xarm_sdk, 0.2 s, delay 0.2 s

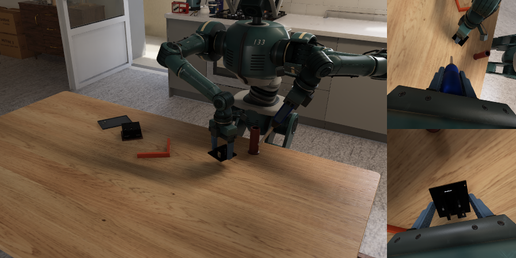R 400 69 824, 1 1 -100, 32 95 1, 80. L 423 299 1046, -1 -47 -88, -99 -14 8, 35. Base. Camera 1492 703 1551, -73 -51 -45, -57 82 0
right.set_servo_cartesian([399.8, 69.2, 823.7, 179.5, 0.2, 161.0])
right.set_gripper_position(615)
left.set_servo_cartesian([423.2, 298.5, 1046.2, 174.9, -27.4, -79.7])
left.set_gripper_position(267)
base.move(0.0, 0.0, 0.0)

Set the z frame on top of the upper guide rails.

right.set_servo_cartesian([404.4, 20.4, 835.9, 179.8, 0.0, 123.2])
right.set_gripper_position(538)
left.set_servo_cartesian([422.9, 298.7, 1047.2, 174.9, -27.4, -79.8])
left.set_gripper_position(0)
base.move(0.0, 0.2, 0.0)
